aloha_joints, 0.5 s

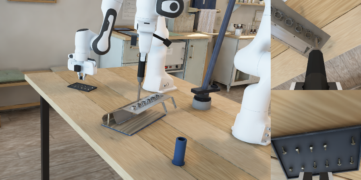R joints -42 18 18 146 -12 18 -38, 473 -527 59, 0 4 -100, -40 92 3, 9. L joints -10 -8 38 126 6 60 -8, 507 112 332, 0 -1 -100, 53 85 -1, 28. Camera 1229 1119 595, -54 -78 -31, -83 55 8
[-0.172, -0.142, 0.655, 2.200, 0.106, 1.047, -0.137, 0.35, -0.741, 0.313, 0.306, 2.553, -0.206, 0.317, -0.666, 0.11]

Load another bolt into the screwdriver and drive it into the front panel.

[-0.171, -0.132, 0.658, 2.203, 0.094, 1.036, -0.127, 0.00, -0.661, 0.395, 0.203, 2.533, -0.324, 0.231, -0.599, 0.12]
